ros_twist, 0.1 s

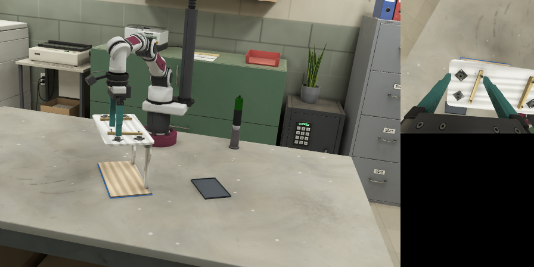R 540 6 227, 0 -1 -100, -83 -56 1, 79. Camera 1778 473 669, -94 -15 -32, -19 98 9

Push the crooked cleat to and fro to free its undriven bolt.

twist: {linear: {x: -0.002, y: 0.003, z: -0.023}, angular: {x: 0.00, y: 0.00, z: 0.00}}
gripper: {position: 0.079}
